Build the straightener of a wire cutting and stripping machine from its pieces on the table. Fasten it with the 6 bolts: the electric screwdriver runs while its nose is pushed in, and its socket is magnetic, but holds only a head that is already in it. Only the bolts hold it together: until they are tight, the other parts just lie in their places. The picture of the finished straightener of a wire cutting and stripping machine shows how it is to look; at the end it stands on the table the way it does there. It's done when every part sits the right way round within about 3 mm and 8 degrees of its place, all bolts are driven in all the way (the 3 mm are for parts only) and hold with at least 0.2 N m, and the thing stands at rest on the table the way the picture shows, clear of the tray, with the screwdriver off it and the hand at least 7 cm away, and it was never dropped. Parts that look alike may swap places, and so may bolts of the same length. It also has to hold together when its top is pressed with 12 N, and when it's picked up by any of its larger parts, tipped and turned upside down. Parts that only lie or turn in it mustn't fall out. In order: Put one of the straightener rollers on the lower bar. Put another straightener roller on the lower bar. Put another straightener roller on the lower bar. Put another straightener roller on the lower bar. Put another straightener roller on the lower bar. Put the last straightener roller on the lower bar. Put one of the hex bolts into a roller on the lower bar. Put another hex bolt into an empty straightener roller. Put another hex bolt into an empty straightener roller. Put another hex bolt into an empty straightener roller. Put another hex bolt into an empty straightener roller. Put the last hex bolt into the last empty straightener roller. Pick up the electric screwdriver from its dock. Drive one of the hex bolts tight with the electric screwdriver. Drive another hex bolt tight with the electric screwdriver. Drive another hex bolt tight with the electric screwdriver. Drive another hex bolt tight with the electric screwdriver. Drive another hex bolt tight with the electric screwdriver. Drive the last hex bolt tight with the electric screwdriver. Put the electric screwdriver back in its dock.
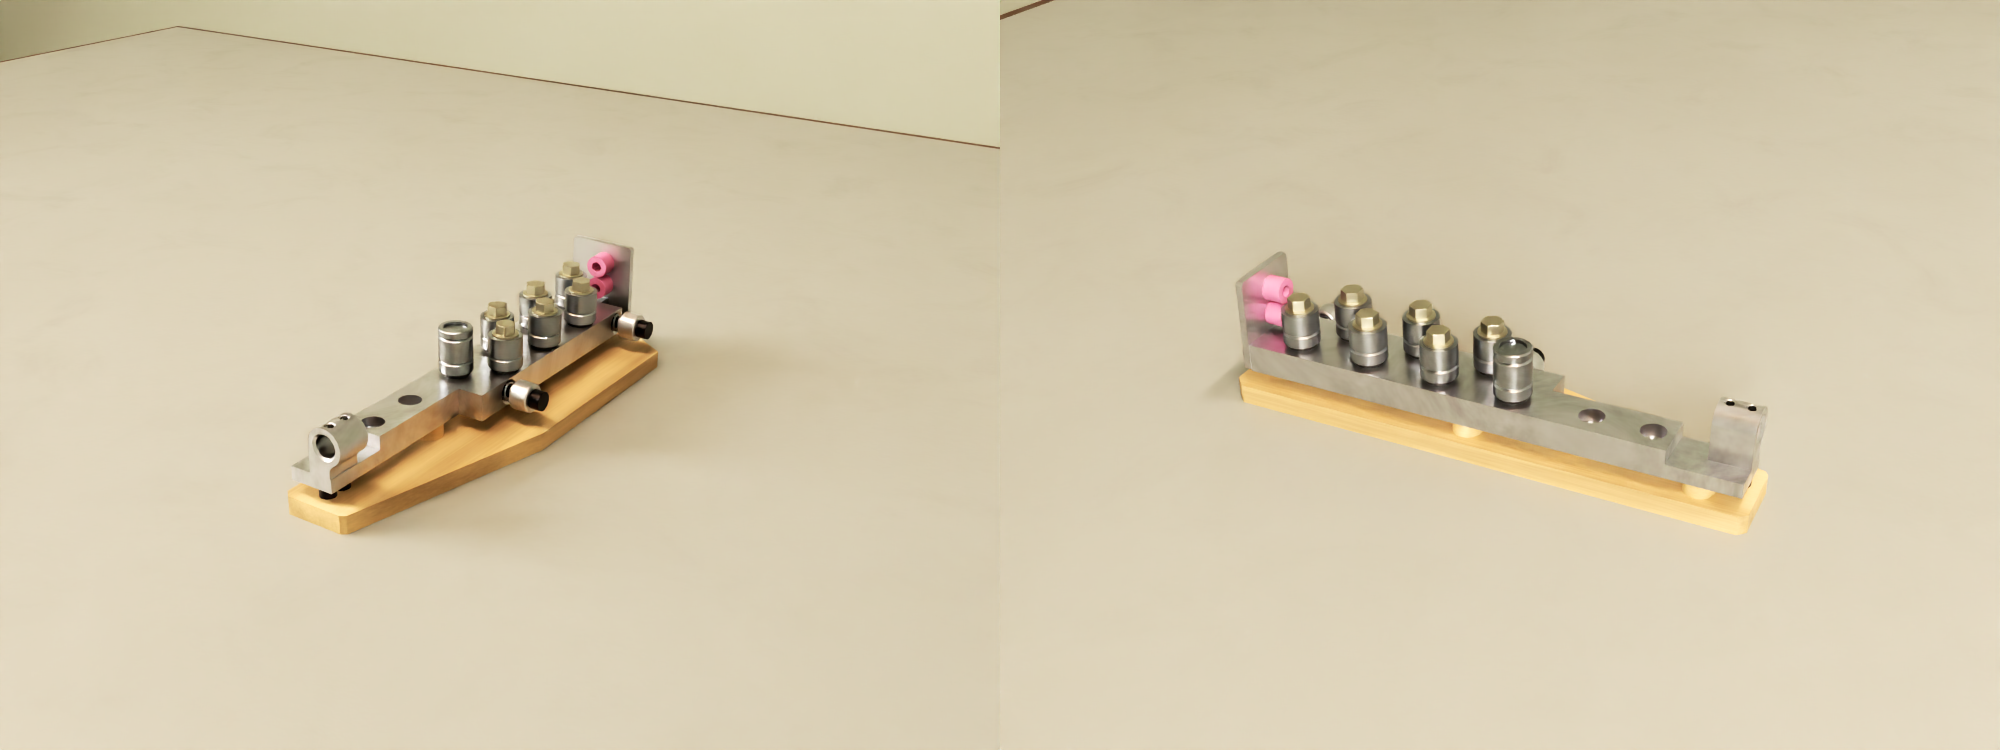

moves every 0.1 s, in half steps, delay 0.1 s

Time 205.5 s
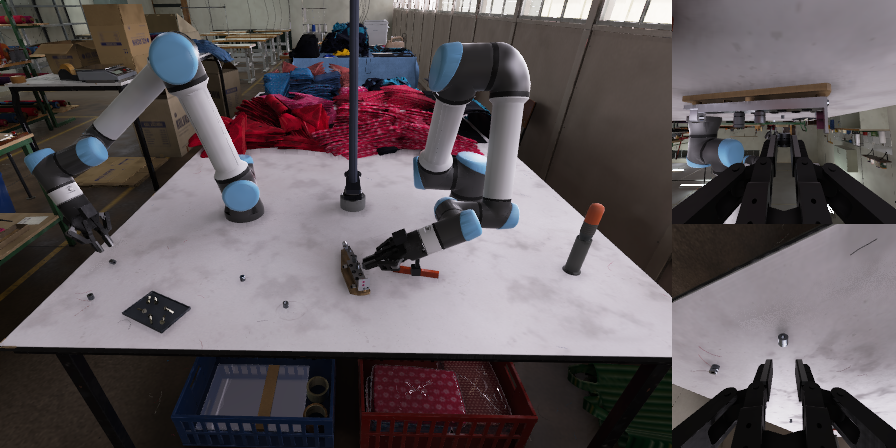C531 R319655478539591484539500592026 L519653451410544503497500400015

hold
hold
hold
hold
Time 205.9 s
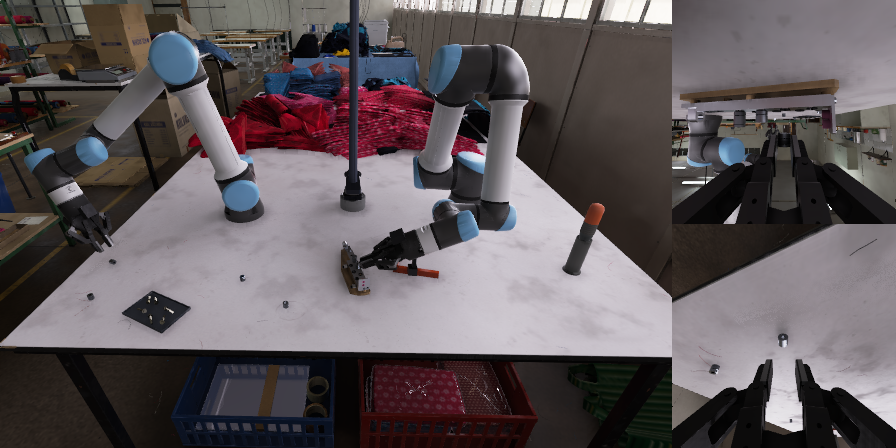C531 R319655478539591484539500592026 L518653452409542503497500400015

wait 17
L500502500
L497504499
L497506499
L497504499
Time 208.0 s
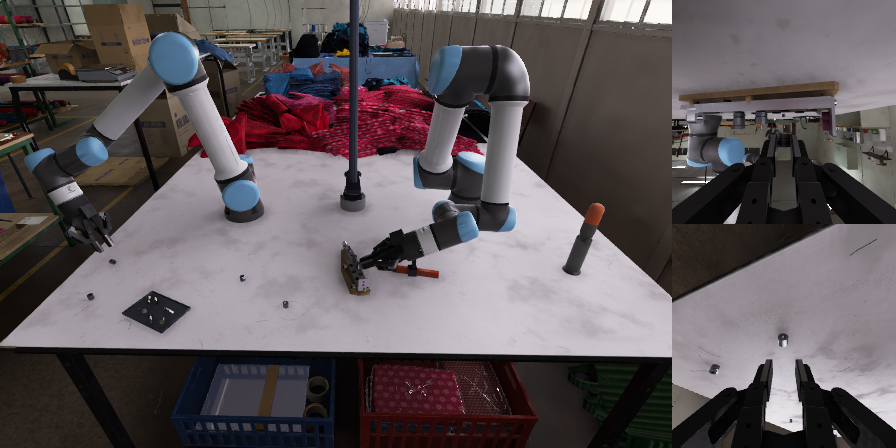C531 R319655478539591484539500592026 L517654452409542503497500400015

L499504498
L499508498
L500510500
L500510500
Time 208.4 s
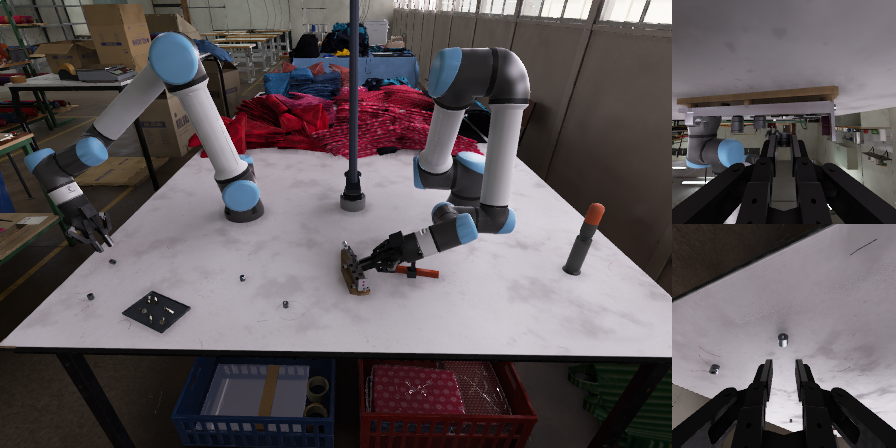C531 R319655478539591484539500592026 L517656452409542503497500400015

L500510500
L500508500
L500508500
L500510500
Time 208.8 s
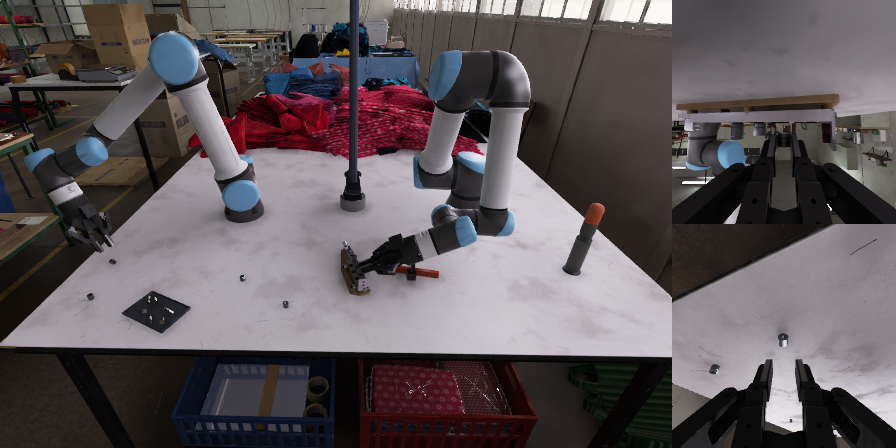C531 R319655478539591484539500592026 L517658452409542503497500400015

L500510500
L500508500
L500508500
L500506500
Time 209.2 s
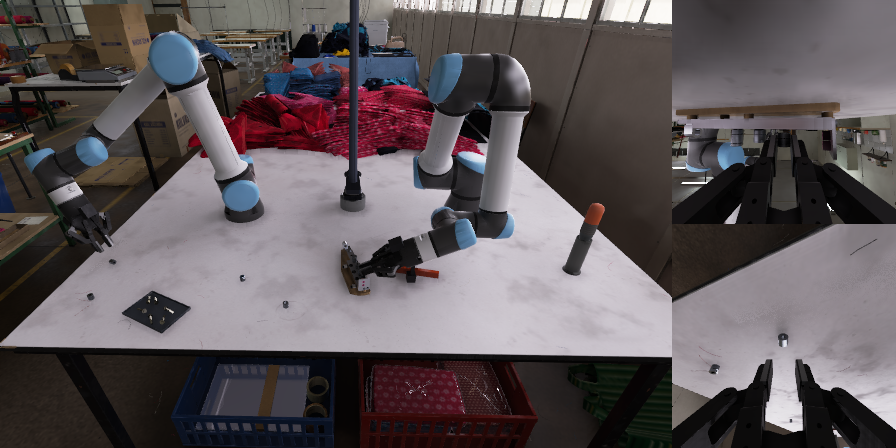C531 R319655478539591484539500592026 L517660452409542503497500400015

L500504500
L500504500
hold
L500502500500500500497
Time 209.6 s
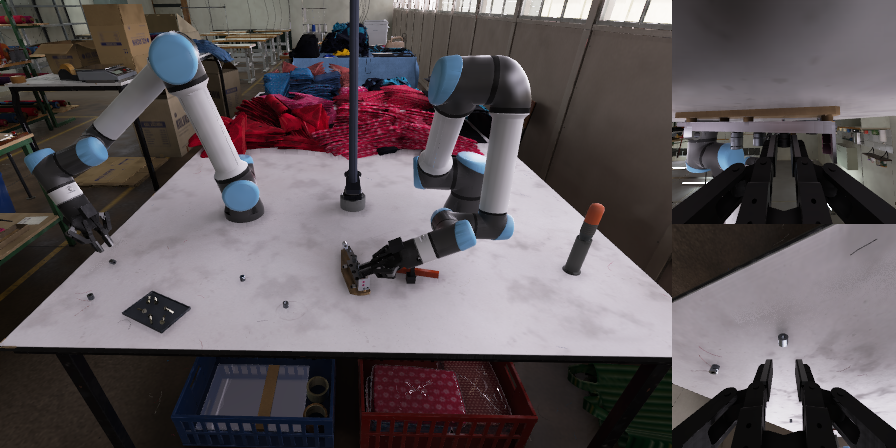C531 R319655478539591484539500592026 L517660452409542503497500400015

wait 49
L500502500499500498504
hold
L500502500500500500500
L500500500
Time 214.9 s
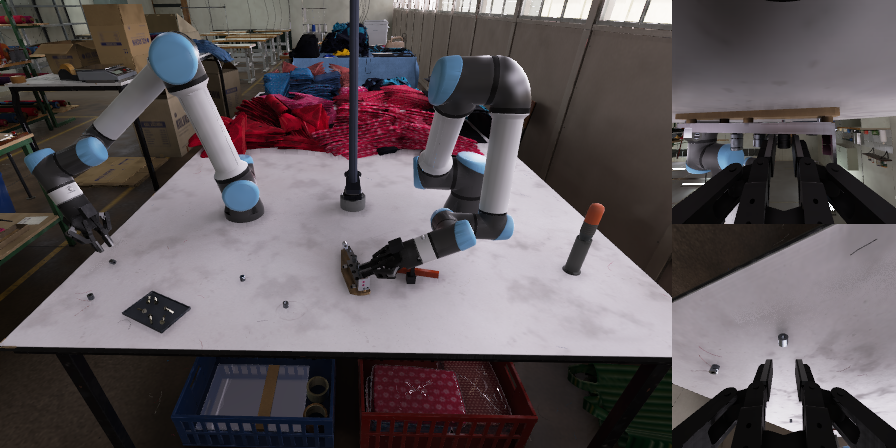C531 R319655478539591484539500592026 L517661452409542503497499400019

L500498500
L503494501
L507490501
L510488502
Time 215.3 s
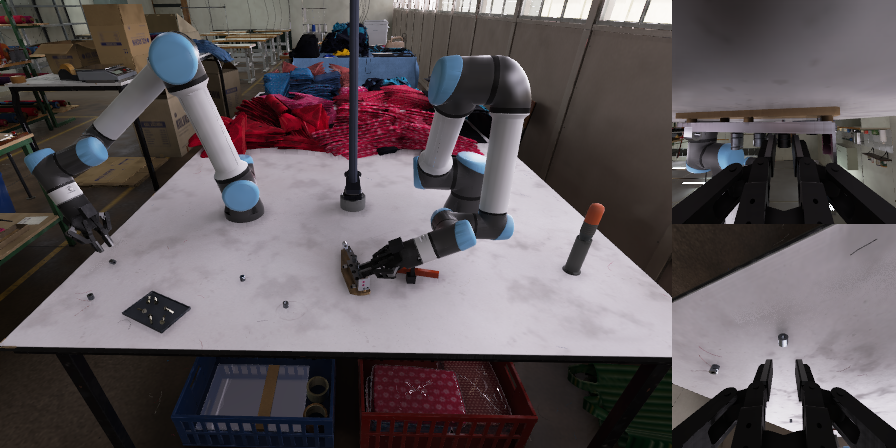C531 R319655478539591484539500592026 L517660452409542503497499400019

L510486502
L512482501
L510478497499500498500
L497476490496502493500
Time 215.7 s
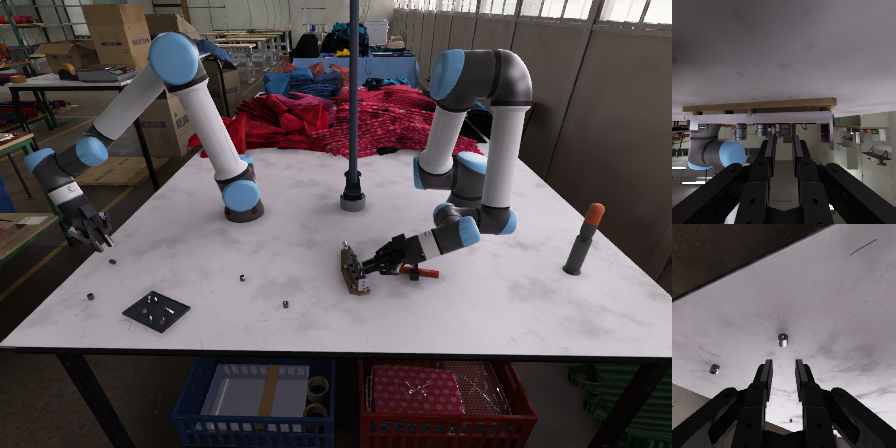C531 R319655478539591484539500592026 L520656452409542502497499400019

L478478484493504483507
L452488478488508470500
L432496471482510458500
L419498466480514450500
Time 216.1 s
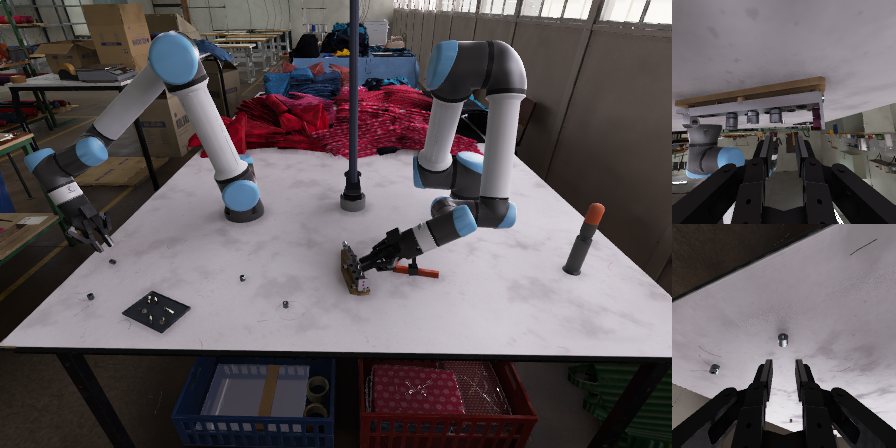C531 R319655478539591484539500592026 L513653448417556503492494401026

L413496465481516447500
L407498461481518444500
L406504460481518444500
L406506460483520443500
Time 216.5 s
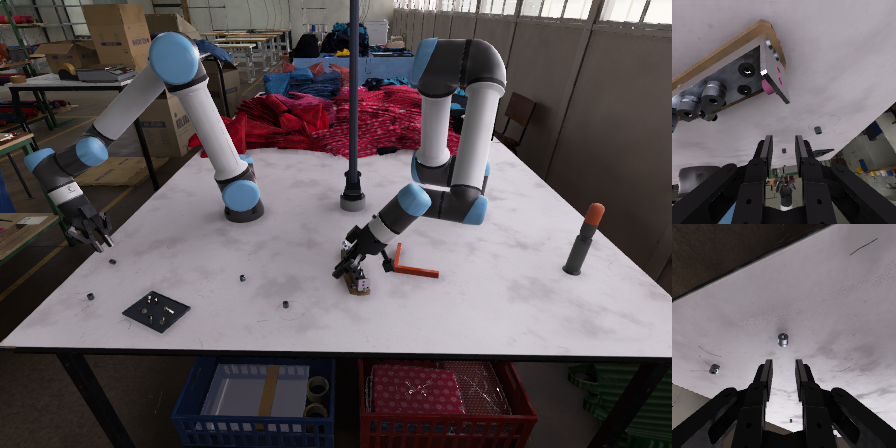C531 R319655478539591484539500592026 L493653440445584503474487404026

L409508462487520446500
L410506467488522448500
L417504472491520453500
L430500476494516460500
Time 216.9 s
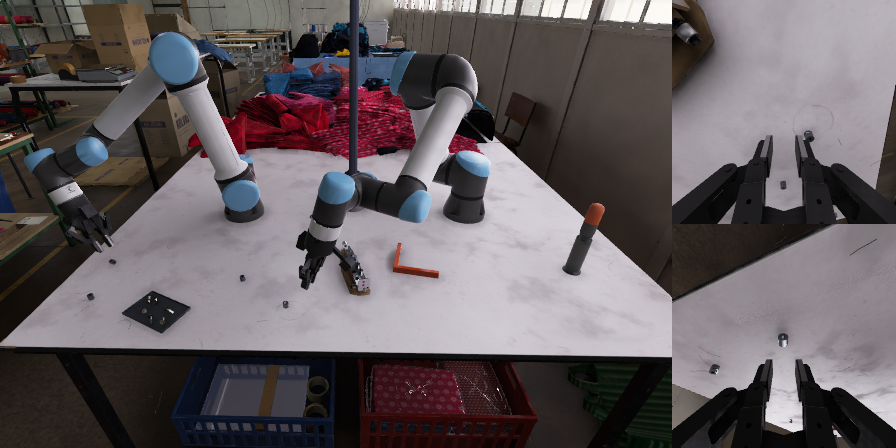C531 R319655478539591484539500592026 L474655432481598501455493411026

L446498479496512471500
L463500486498508483500
L480502492
L493502495
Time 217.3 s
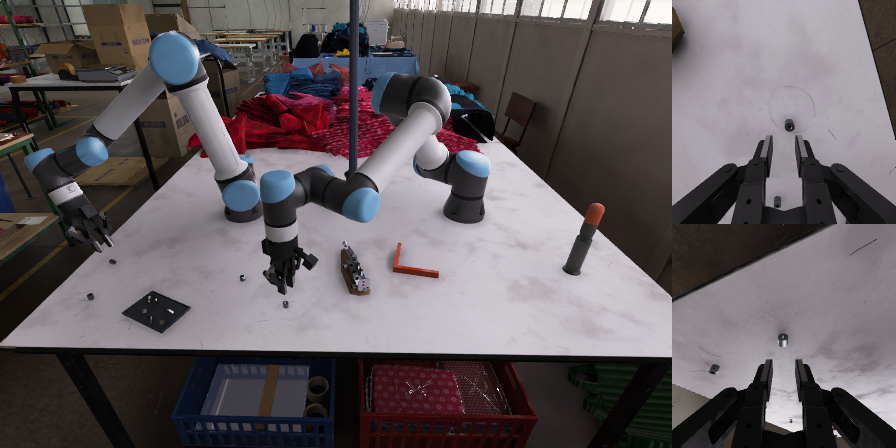C531 R319655478539591484539500592026 L464654429500600500448500415026

L497502499
hold
hold
hold
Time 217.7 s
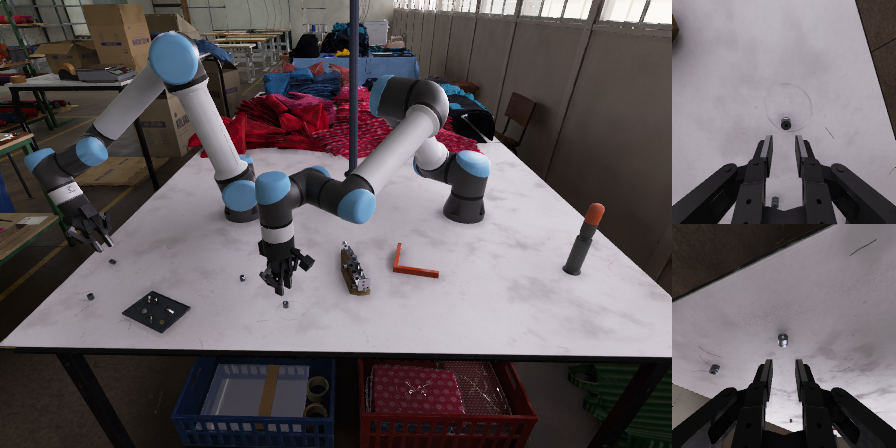C531 R319655478539591484539500592026 L463655428500600500448500415026

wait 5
L500502500
L499510498
L497520499
L496534497
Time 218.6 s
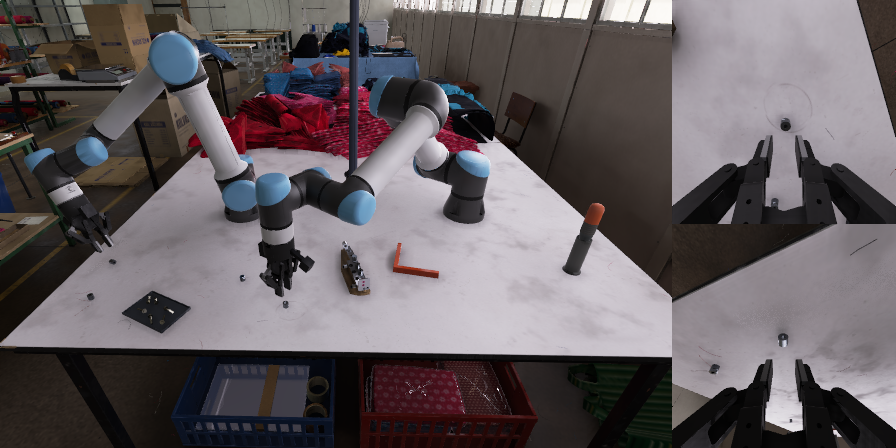C531 R319655478539591484539500592026 L463657428500600500448500415026

L496538497
L499540498
L500530500498500501500
L500522500
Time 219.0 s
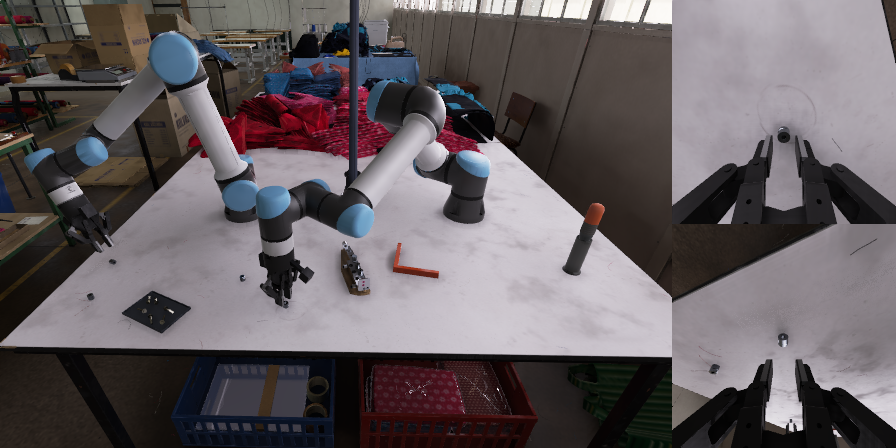C531 R319655478539591484539500592026 L462664428500600500448500415026

L498510501498500501487
L500504500500500500500
hold
hold
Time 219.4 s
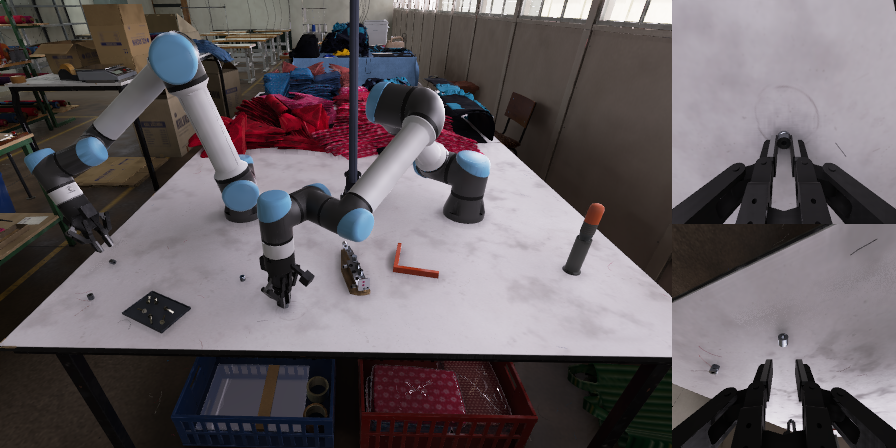C531 R319655478539591484539500592026 L462666428500600500448499415014

hold
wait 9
L500496500
L503488501
L505476502500502500500
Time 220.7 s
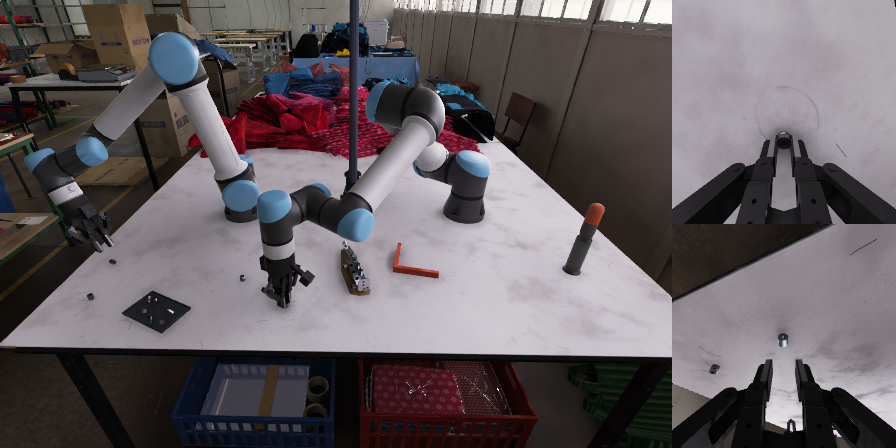C531 R319655478539591484539500592026 L463666428500600500448500415014

L514468506500506500500
L533462512500514500500
L556460520500522500500
L577458525500528500500
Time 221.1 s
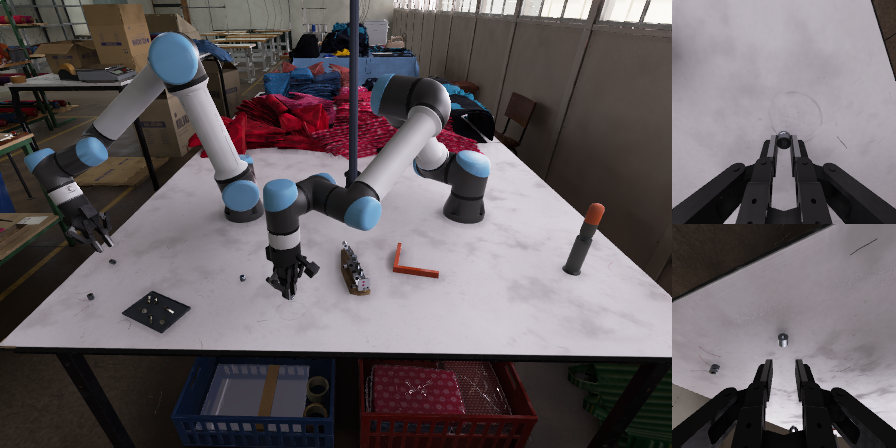C531 R319655478539591484539500592026 L470658430499600499439499420014

L589466532502530499500
L595474533502532499500
L596484535502532499500
L596490535501532497500
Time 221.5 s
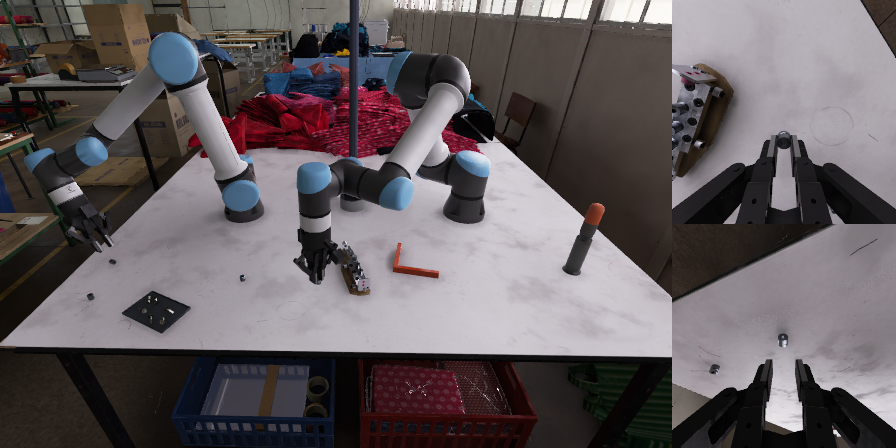C531 R319655478539591484539500592026 L489652437499600500423499437014

L595496533501530497500
L589500530502528499500
L577504525502524499500
L565508520501520497500
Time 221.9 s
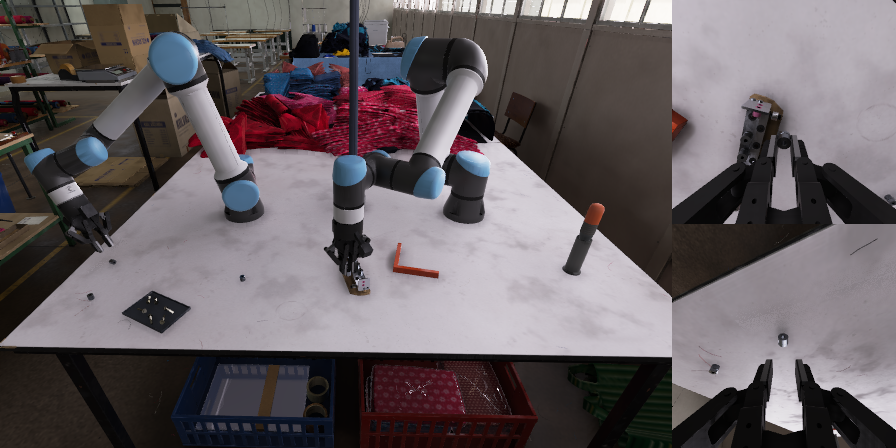C531 R319655478539591484539500592026 L509651444498600500411499454014

L549508515499514498500
L529506507
L514502504502502499500
L505502502
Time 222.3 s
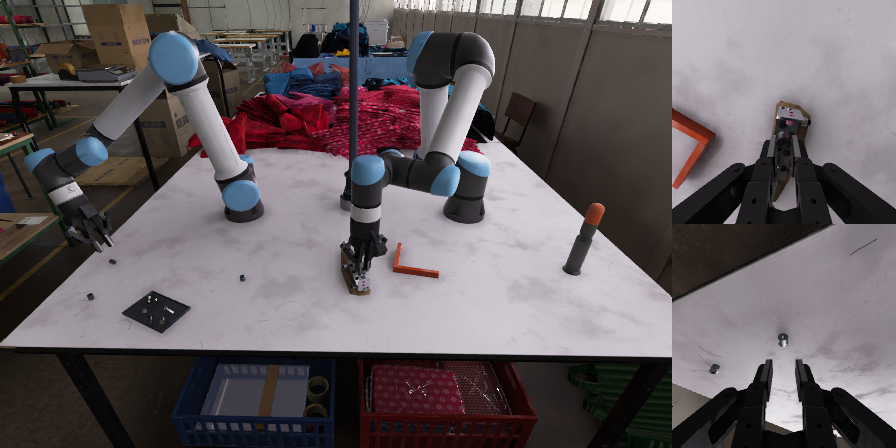C531 R319655478539591484539500592026 L516653446499600500408499460014

hold
hold
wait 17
L499502498
L499504498
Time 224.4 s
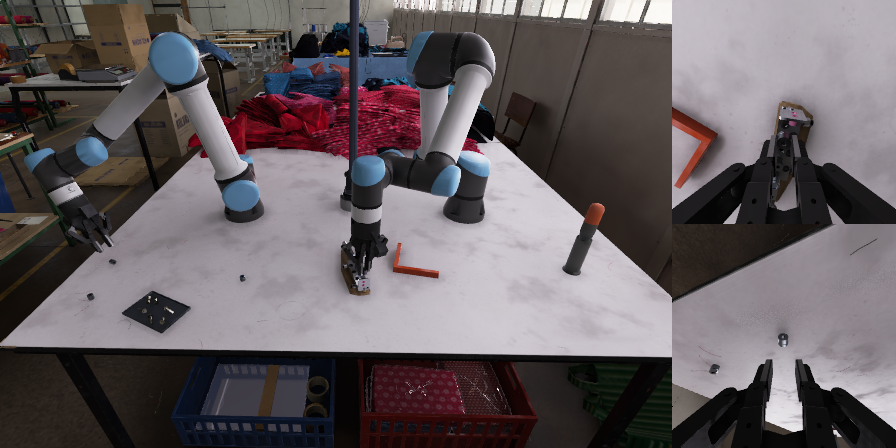C531 R319655478539591484539500592026 L516653446499600500408499460014

L499504498
L498504496
L499508498
L500510500
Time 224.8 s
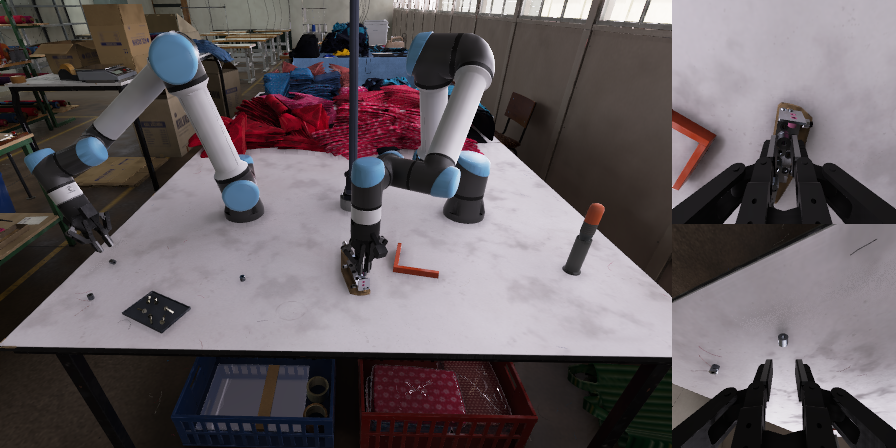C531 R319655478539591484539500592026 L516654445499600500408499460014

L500510500
L500512500
L500512500
L500512500
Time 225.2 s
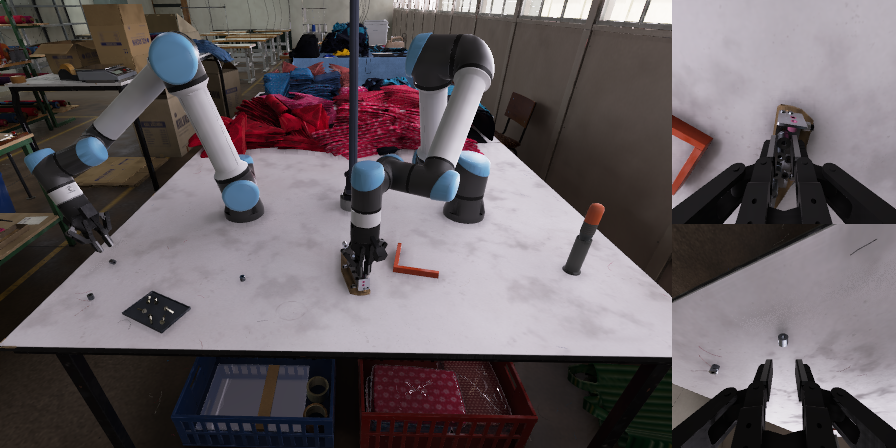C531 R319655478539591484539500592026 L516656445499600500408499460014

L500510500
L500512500
L500508500
L500506500
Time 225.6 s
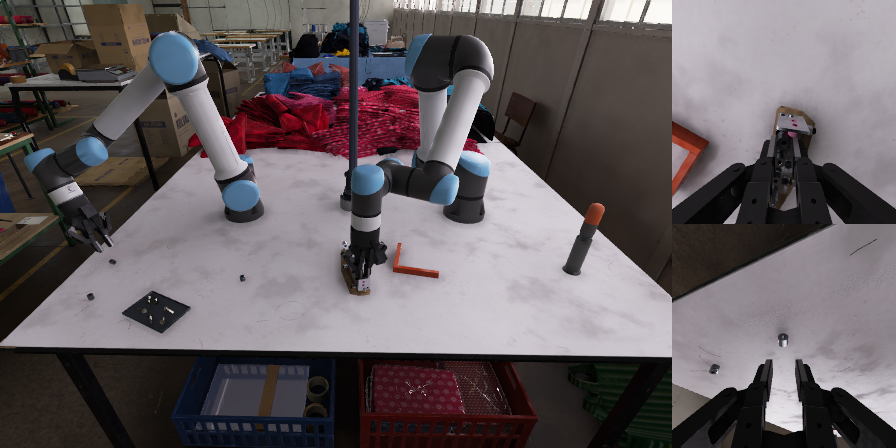C531 R319655478539591484539500592026 L516659445499600500408499460014

hold
L500504500
hold
hold
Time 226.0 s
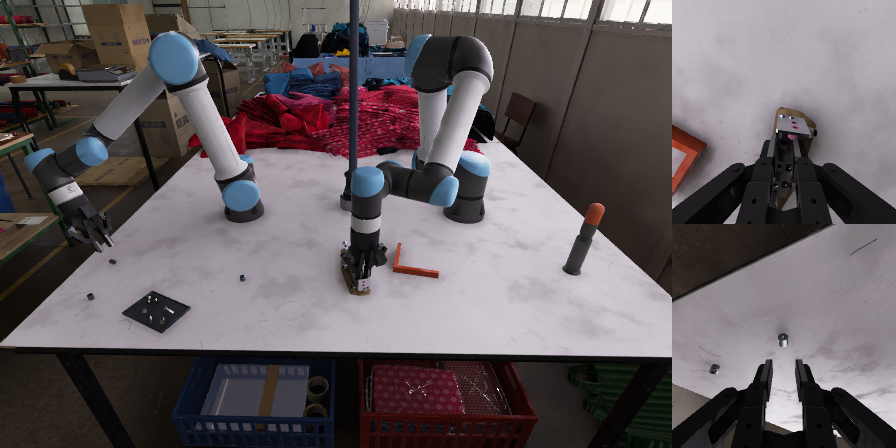C531 R319655478539591484539500592026 L516659445499600500408499460014

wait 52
R500504500 L500502500500500500504
R502510499
R504520498500502500500 L500500500
R503534496 L500494500
R501542497498502501500 L500488500
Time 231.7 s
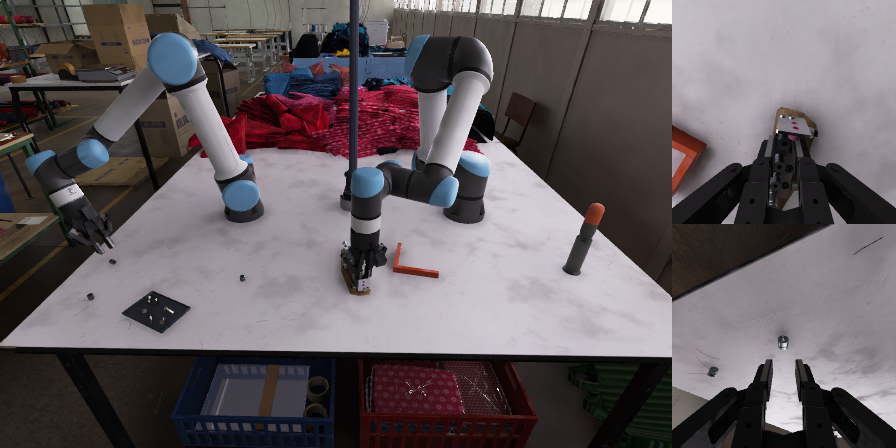C531 R319657478539591484539500592026 L516660445499600500408499460019

R502540499 L500486500
R500530500 L499486498
R500520500500500500500 L499486498
R500512500500500500487 L500480500
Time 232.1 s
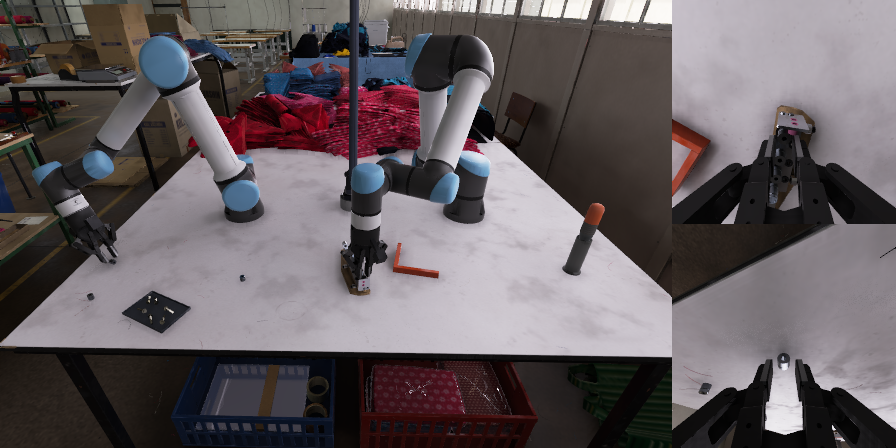C531 R319665477539591483540500592026 L516657445499600500408499460019

L501474502
L500472500
R500500500 L500478500
L500488500
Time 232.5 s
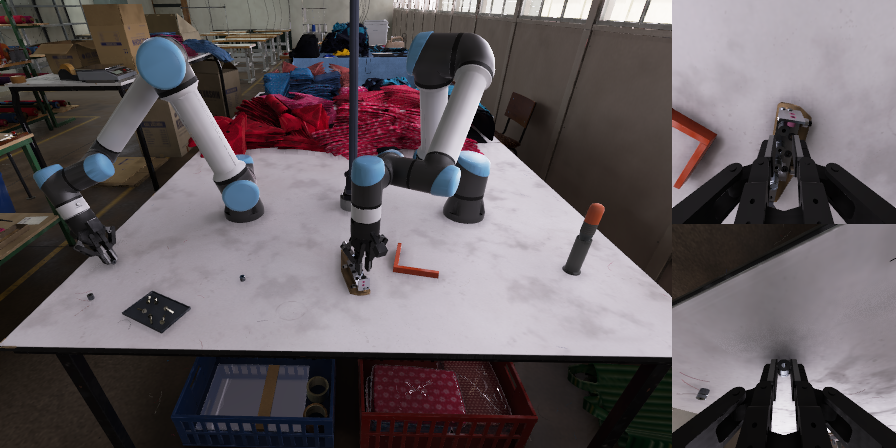C531 R319667477539591483540500592014 L516652445499600500408499460019

hold
hold
hold
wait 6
R500496500 L504496500500500500540
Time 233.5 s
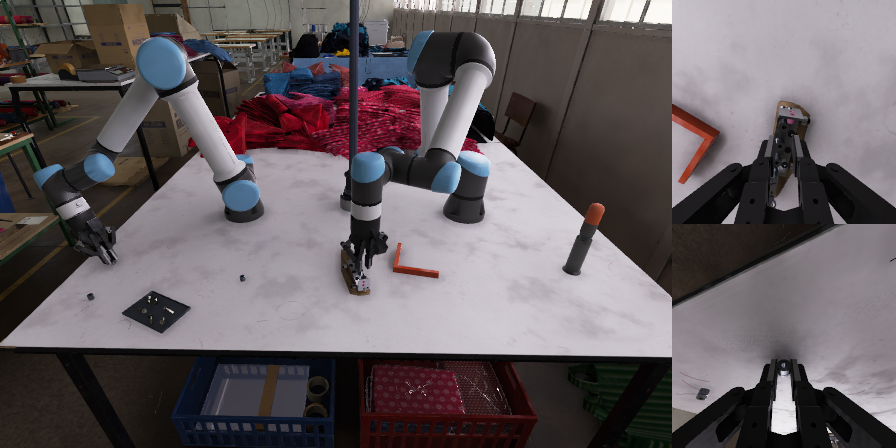C531 R319667477539591483540500592015 L516650445499600500408499460019

R500492500 L513490502500500500540
R502484499 L527480504500500500540
R506480499 L541470505500502500515
R524476498504504498500 L558462507
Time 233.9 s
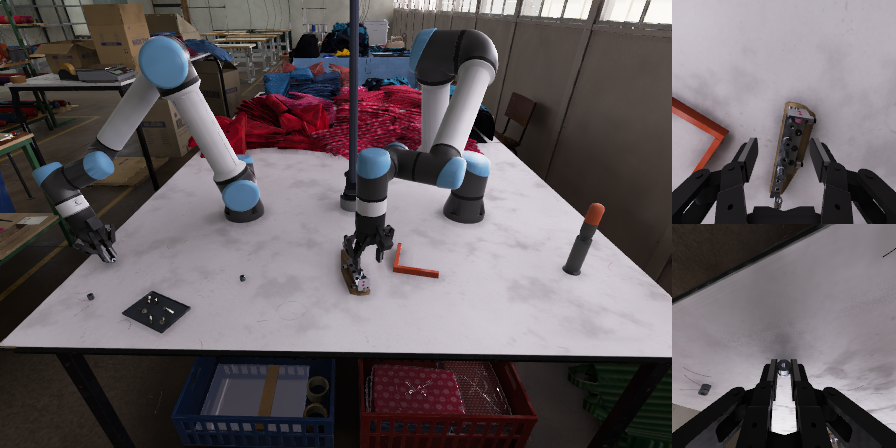C531 R320664477539591483540501592015 L520647446499600500408499460061

R548476497508510494500 L573456509500502500500
R571476494514518488500 L584452512500504500500
R589480489519528485500 L590450511
R600484487526532484500 L594454511501502497500
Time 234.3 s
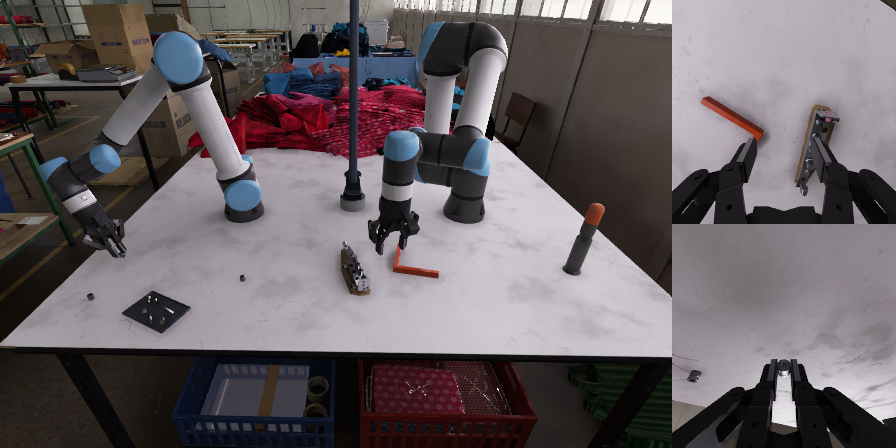C531 R334659476543589486552489585015 L539636448498600499407498463060

R603488488527534483500 L599458511501504497500
R606490491529534482500 L603460511
R604492492529532482500 L600460510501504497500
R604494492530532484500 L599462511
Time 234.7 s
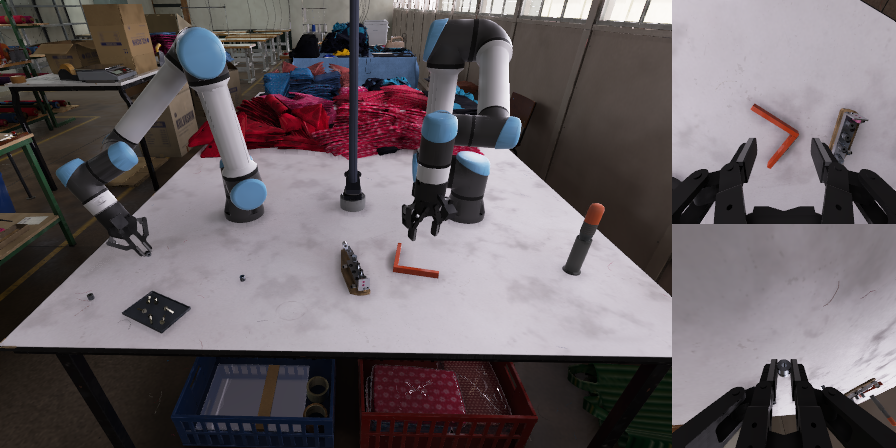C531 R354657474550586491567468567015 L558629450498600499406498465060

R607498493530532484500 L598466513502504499500
R608498494531532486500 L601468512
R605496494531532486500 L603468511501502497500
R603494493532530487500 L605468510501504497500
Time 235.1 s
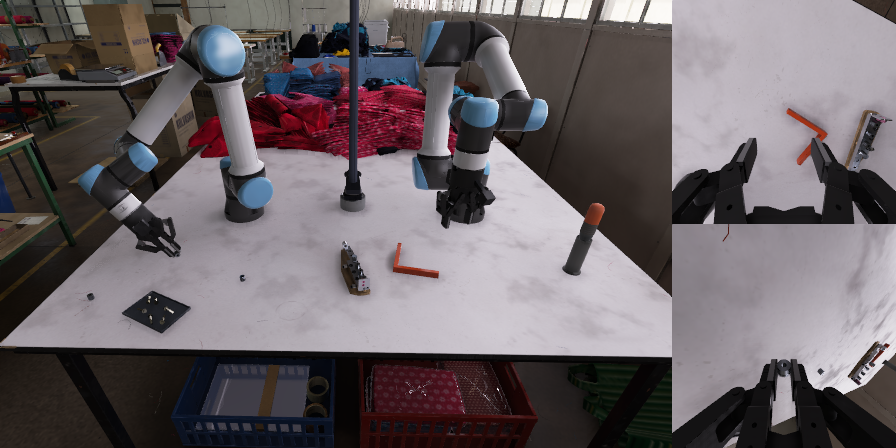C531 R378656472558582498575448540015 L579621453498600499406498467060

R603496493532530487500 L604468512
R604496492532530487500 L607468513501504497500
R604498492535528488500 L606470516
R604500490535528488500 L606472516501502497500
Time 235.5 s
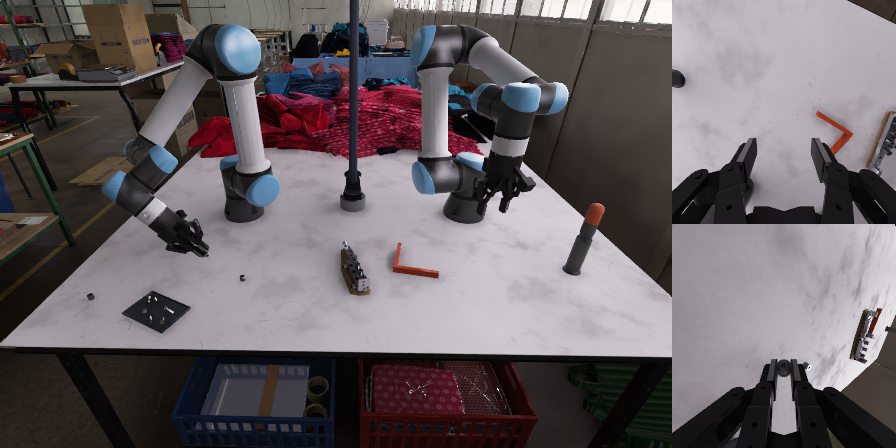C531 R400655470565576504576435508015 L602614455499600499405498470060

R604502492536528490500 L603474511501504497500
R604500492536528490500 L600474510
R603496493536526492500 L600476510504504498500
R602494491536526492500 L603478511
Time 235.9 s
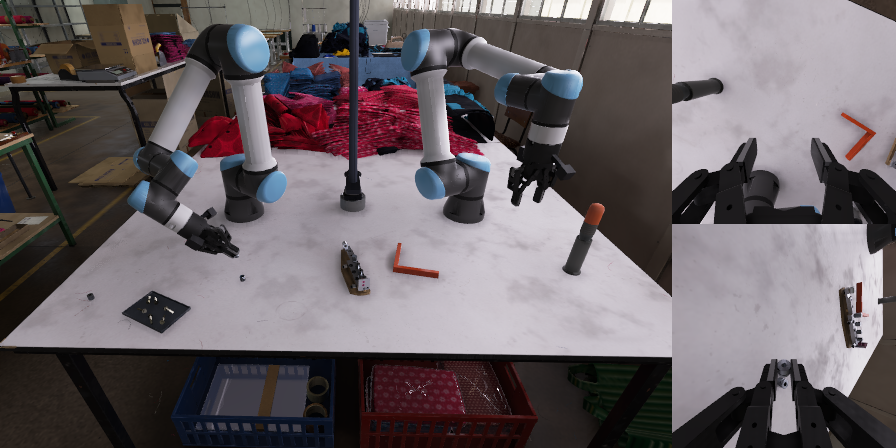C531 R426655468571569511569434471015 L627608458499600499404499473060

R600496487536526492500 L604482512502502499500
R603498488538524491500 L606480511499504498500
R604500490539524493500 L603482511
R604500490540524494500 L601484512501502497500
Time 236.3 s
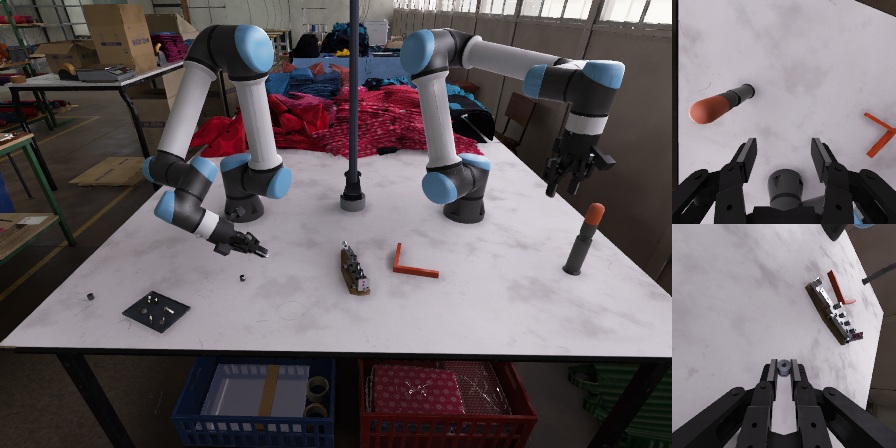C531 R445655467576563516560442445015 L646604460499600499403499475060

R603498493540522494500 L597486512502504499500
R603498493540522494500 L587486510
R604500492540522494500 L570490508
R604500490541520496500 L550492505501500497500
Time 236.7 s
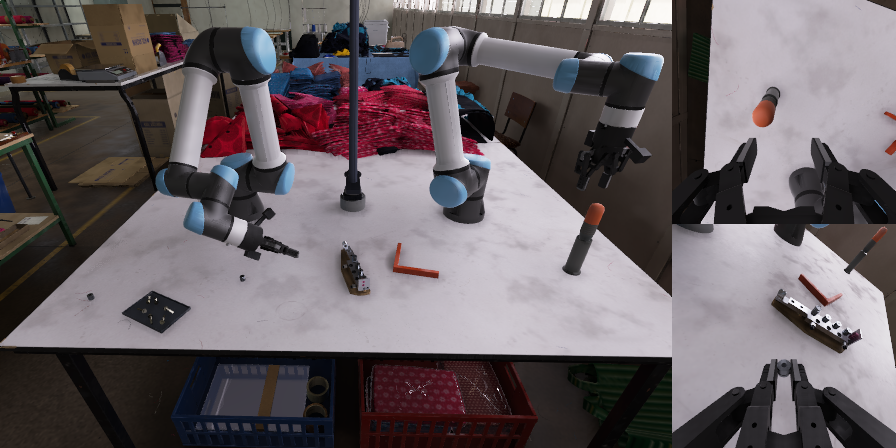C531 R471655465581554523546465418015 L667601463499600499403499477060

R604496490541518496500 L533496503
R601494489539518497500 L519498501
R596496489536516499500 L507500501
R583496490529512498500
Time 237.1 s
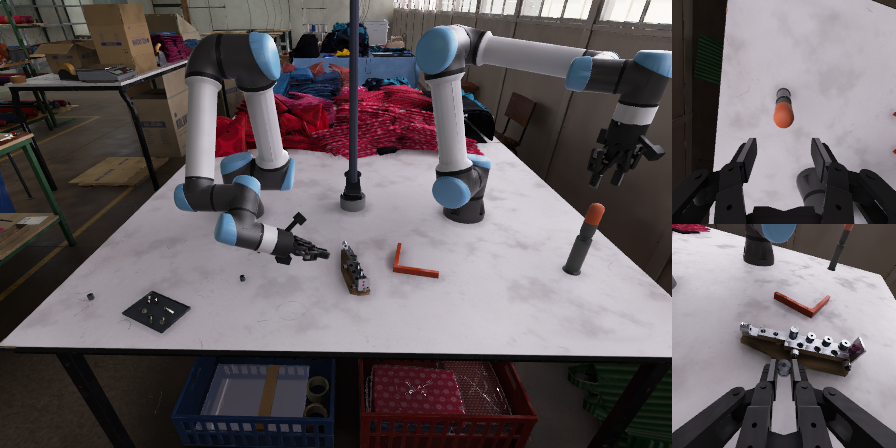C531 R493654463584546528536492407015 L672600463500600500403500477060

R566498492517508498500
R548498492508506498500
R533498494
R519498492
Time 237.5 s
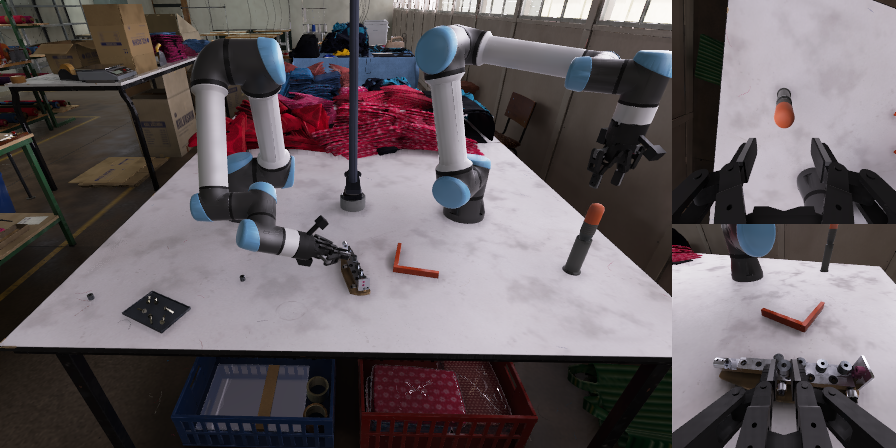C531 R505653462586543529532501405015 L672600463500600500403500477060

R507500496
hold
hold
R499500498
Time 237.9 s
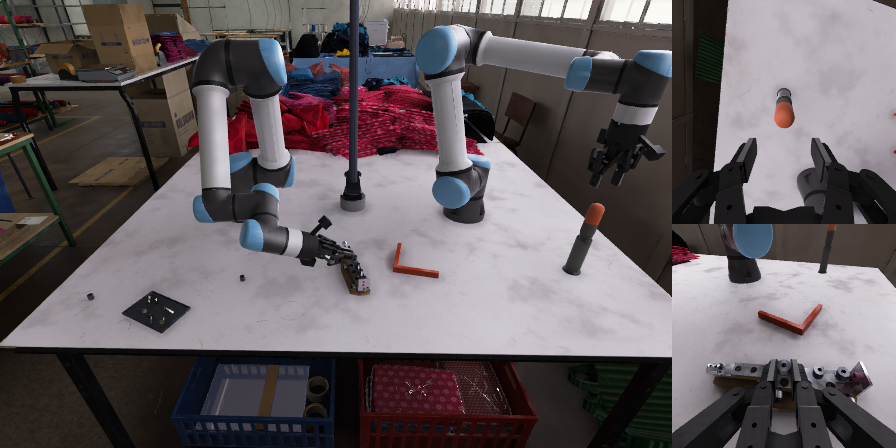C531 R505653462586542529532500405015 L672600463500600500403500477060

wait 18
R500502500
R500506500
R500508500
R500508500
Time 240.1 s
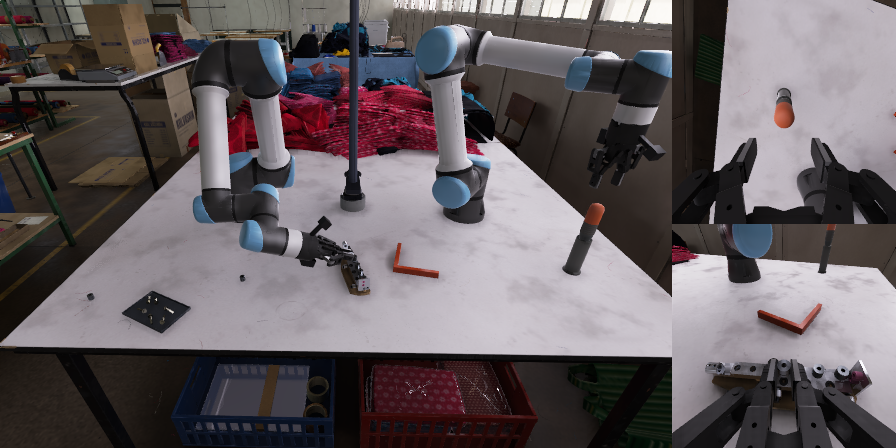C531 R505654462586542529532500405015 L672600463500600500403500477060

R500510500
R500510500
R500510500
R500510500
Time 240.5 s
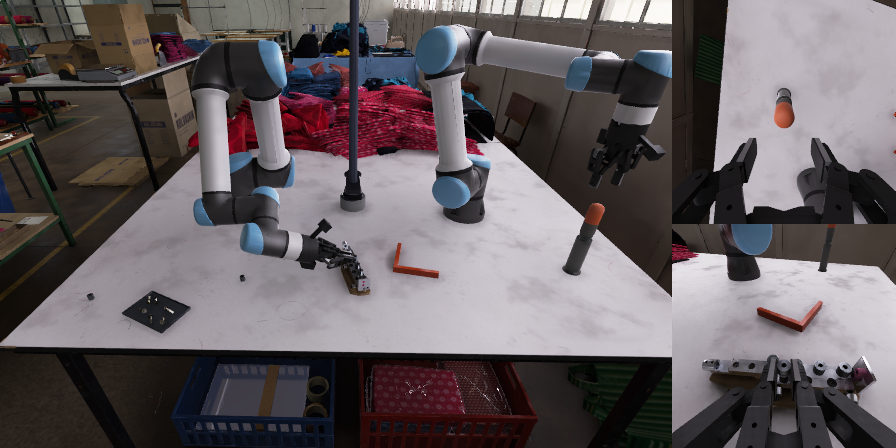C531 R505656461586542529532500405015 L672600463500600500403500477060

R500510500
R500510500
R500510500
R500510500
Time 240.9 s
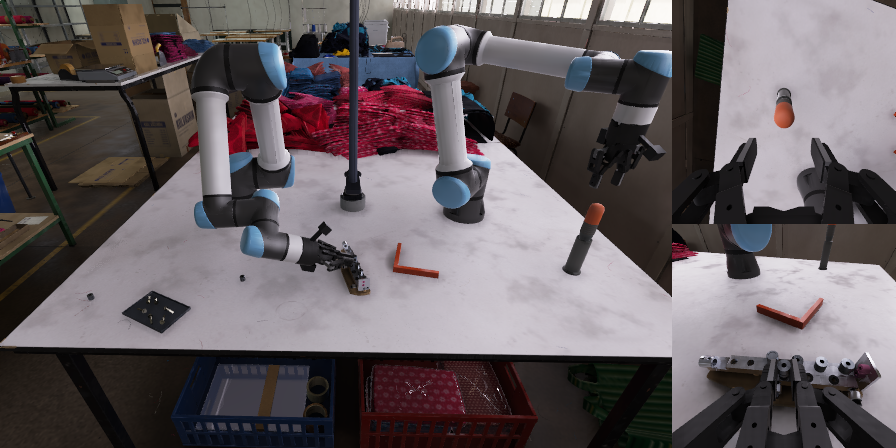C531 R505658461586542529532500405015 L672600463500600500403500477060

R500508500
R500508500
hold
R500504500
